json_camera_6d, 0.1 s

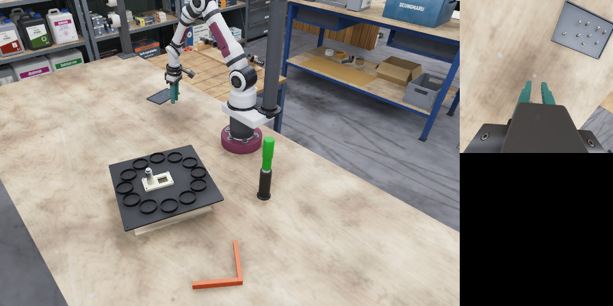R -258 -250 1534, -11 73 67, 37 -60 71, 20. Camera 810, 1 -79 -61
{"arm": {"position": [-0.258, -0.250, 1.534], "rotation": [-0.924, -0.324, 0.202, 0.366, -0.601, 0.710], "gripper": 0.020}}

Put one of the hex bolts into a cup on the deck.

{"arm": {"position": [-0.268, -0.270, 1.567], "rotation": [-0.850, -0.429, 0.306, 0.515, -0.556, 0.652], "gripper": 0.020}}
